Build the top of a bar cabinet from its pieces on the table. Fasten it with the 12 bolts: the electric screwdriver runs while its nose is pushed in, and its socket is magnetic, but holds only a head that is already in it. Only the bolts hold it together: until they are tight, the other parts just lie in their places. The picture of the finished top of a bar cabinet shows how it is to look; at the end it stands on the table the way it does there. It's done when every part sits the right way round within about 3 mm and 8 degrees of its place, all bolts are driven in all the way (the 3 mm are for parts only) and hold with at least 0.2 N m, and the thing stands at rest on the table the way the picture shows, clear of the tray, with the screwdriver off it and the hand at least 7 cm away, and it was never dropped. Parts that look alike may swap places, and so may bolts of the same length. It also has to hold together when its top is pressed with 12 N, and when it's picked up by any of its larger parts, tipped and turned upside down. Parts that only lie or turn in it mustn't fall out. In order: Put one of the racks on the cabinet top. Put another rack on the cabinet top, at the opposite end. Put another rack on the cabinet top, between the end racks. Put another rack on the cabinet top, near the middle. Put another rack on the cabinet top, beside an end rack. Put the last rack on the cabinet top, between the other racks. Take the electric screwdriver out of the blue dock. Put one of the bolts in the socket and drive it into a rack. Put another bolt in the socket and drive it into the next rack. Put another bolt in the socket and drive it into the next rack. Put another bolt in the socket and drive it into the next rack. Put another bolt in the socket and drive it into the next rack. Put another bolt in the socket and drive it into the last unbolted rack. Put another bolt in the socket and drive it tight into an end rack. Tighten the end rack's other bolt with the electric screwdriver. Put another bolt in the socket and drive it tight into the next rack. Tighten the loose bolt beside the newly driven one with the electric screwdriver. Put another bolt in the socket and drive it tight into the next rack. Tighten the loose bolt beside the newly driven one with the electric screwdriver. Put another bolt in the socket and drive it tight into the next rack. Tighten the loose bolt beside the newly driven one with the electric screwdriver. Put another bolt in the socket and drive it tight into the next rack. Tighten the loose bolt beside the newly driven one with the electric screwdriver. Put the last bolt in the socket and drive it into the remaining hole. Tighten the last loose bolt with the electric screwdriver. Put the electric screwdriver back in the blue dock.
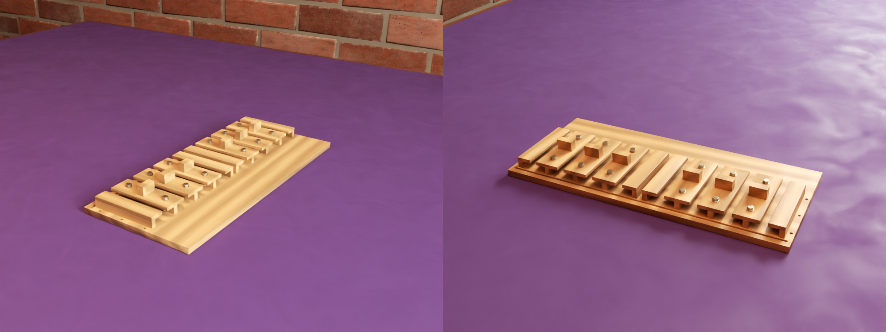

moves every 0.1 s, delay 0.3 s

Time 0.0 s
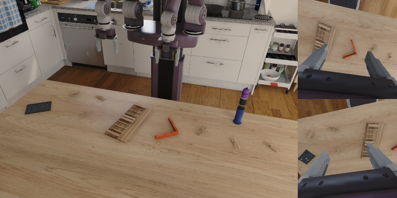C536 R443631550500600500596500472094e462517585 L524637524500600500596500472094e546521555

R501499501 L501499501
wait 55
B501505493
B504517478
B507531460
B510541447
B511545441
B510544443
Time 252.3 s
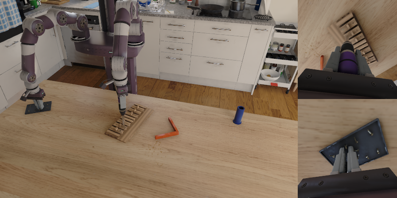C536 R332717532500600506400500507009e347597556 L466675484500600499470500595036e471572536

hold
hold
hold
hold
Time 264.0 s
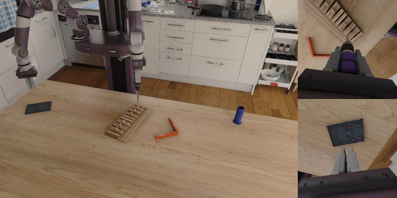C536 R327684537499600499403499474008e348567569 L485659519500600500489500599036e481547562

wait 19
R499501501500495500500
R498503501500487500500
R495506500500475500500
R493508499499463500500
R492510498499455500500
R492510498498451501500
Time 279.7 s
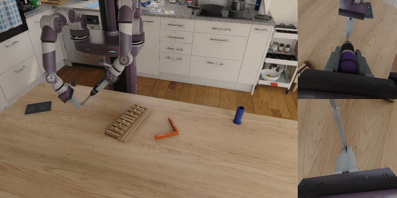C536 R399702516550586505511499401002e375592547 L429672519430571491489501599036e473568553

R498498502
R498498501
R499499500 L501498500496502500500
R501499500 L501498500491508499500
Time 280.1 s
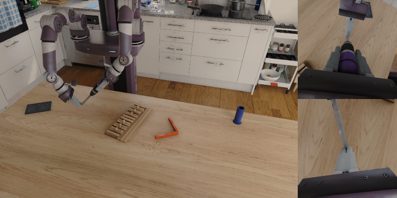C536 R399701517551586505511499401002e374591548 L428672520430571493490500599036e472568553

L501497501487512498500
R501499501 L501497501486513499500
L501497501486514499500
L500497501486514499500
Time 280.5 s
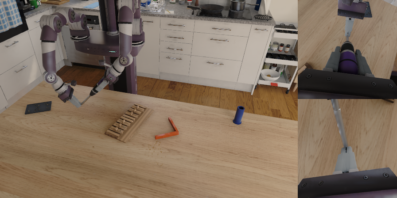C536 R399701516551586505511499401002e375591548 L428672519430571492497508600036e473569554

L500497501486514499500
L500497501486514499500
L500498501486514499500
L500498501486514500500
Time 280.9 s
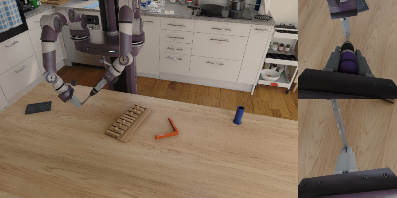C536 R399701516551586505511499401002e375591548 L429672519430571492518528594036e473569555

L500498501486514500500
L500497501486514499500
L500497501489511499500
hold
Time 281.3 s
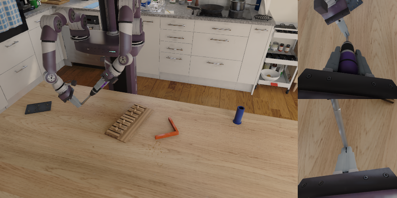C536 R399701516551586505511499401001e374591548 L428672519430571492537546581036e473570557

hold
hold
hold
hold
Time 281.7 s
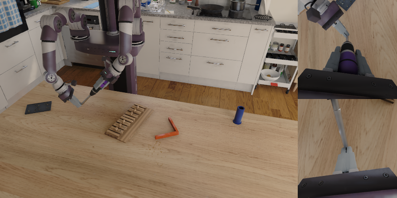C536 R399701516551586505511499401002e375591548 L428672519430571492547554570036e473570558

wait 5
R500501501500500500514
R500501501500500500509
hold
hold
hold
hold
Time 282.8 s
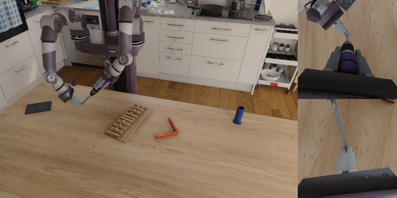C536 R399701516551586505511499401002e374591548 L428672519430571492547554570036e473570558

R499500501
R495502501
R489505502499499502500
R479507505497496505503 L502497500501499499500
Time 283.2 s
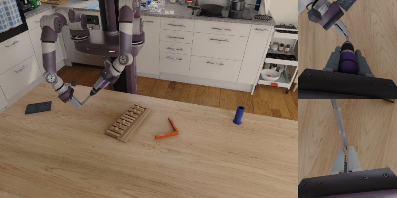C536 R399701516551586505511499401011e374592548 L428672519430571492547554570036e473570558

R469506510496493507500 L505496499502498498500
R459504515494490511495 L507495497504496497500
R452501520493488514500 L509494496506494495500
R450498521493486516500 L511492495507492493500
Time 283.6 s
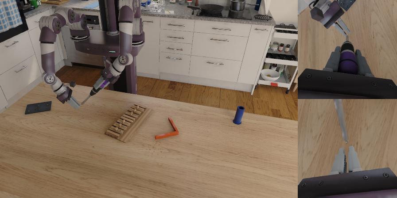C536 R393704517547588505515497401014e371592548 L429671519431572492547553571036e473569558

R450497522494486517500 L513491494508491492500
R451497521495485517500 L514491493509489491500
R452498521497485517500e486487505 L515492492509488490500
R452498521498485517500 L515492492508488490500e497488498
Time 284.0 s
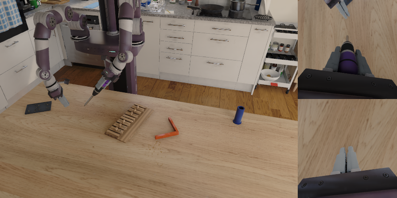C536 R373705525528596502533492406008e364585553 L433669517438578493544542580036e473564557

R453500521498486516500 L515493491507488490500
R456504521498488514500 L515494492507487490500
R461507518499490511500 L514493492507487490500
R467514515500494507500 L514494491507487490500
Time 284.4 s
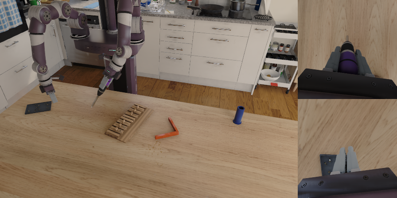C536 R352704533506600501553498415008e357581556 L440667513451587494534525591036e472559556

R472516512 L513495491506487489500
R480513509 L513495491505486489500
R487508505 L513495492504486490500
R494503503500500501500 L513496493504486490500
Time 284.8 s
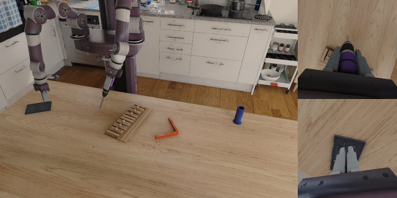C536 R337709540493600499563503422008e350586559 L446665509466594496519511598036e471555554

R499500501 L513497493504486489500
L513499492503486490500
L514500492502487491500
R500499501 L514502493501489492500
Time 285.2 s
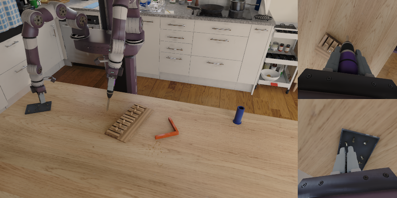C536 R332712542493600499563504422008e347588560 L451664506482598498500502600036e469554551

L513503494501491493500
L511505496501494495500
L509504496500496496500
L507504497
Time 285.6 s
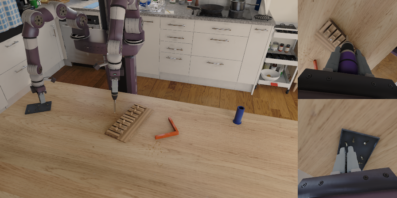C536 R332712542492600499563504422008e347588560 L456665502495600499482500598036e468556548

L505503499
hold
hold
hold
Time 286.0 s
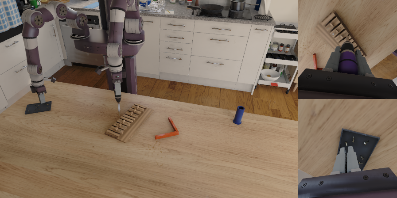C536 R332712542492600499563504422008e347588560 L460667500499600499477501597036e468558546

L501498501
hold
hold
hold
hold
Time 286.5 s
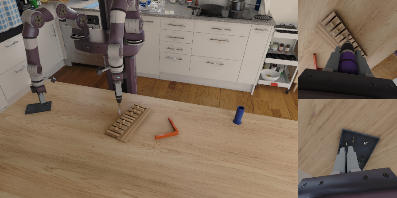C536 R332712542492600499563504422008e347588560 L460668500499600499477501597036e468558546

hold
hold
hold
hold
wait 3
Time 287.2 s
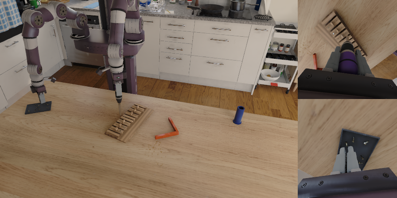C536 R332712542492600499563504422008e347588560 L460668500499600499477501597036e468558546

hold
hold
hold
hold
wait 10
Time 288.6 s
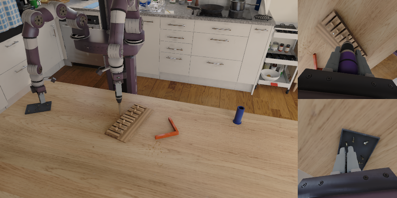C536 R332712542492600499563504422008e347588560 L460668500499600499477501597036e468558546

hold
hold
hold
hold
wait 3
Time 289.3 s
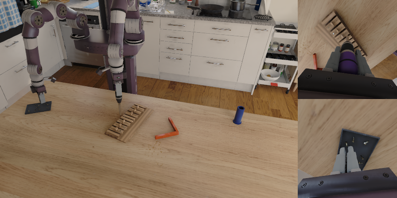C536 R332712542492600499563504422008e347588560 L460668500499600499477501597036e468558546

hold
hold
hold
hold
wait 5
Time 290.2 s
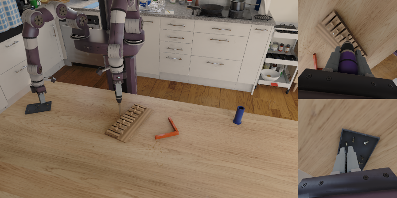C536 R332712542492600499563504422008e347588560 L460668500499600499477501597036e468558546

hold
hold
hold
hold
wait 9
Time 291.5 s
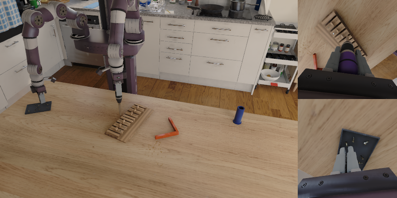C536 R332712542492600499563504422008e347588560 L460668500499600499477501597036e468558546

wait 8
R500500501 L500500500
R500502501 L499502498
R500503501500501500500 L499505496
R501504501500502500500 L498507495
